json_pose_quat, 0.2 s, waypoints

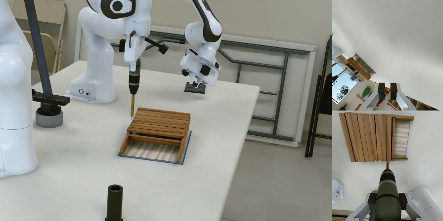R 339 -59 288, 1 1 -100, 11 -99 -1, 37. L 448 497 88, -14 -65 -75, 63 52 -57, 9. Camera 830 -1692 751, -21 92 -34, 97 25 8
{"right": {"position": [0.339, -0.059, 0.288], "rotation": [0.005, -0.998, -0.056, -0.003], "gripper": 0.037}, "left": {"position": [0.448, 0.497, 0.088], "rotation": [0.057, 0.338, 0.871, -0.351], "gripper": 0.009}}

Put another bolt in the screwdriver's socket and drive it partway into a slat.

{"right": {"position": [0.336, -0.062, 0.281], "rotation": [0.002, -0.998, -0.056, -0.001], "gripper": 0.001}, "left": {"position": [0.443, 0.540, 0.078], "rotation": [0.097, 0.510, 0.812, -0.267], "gripper": 0.010}}
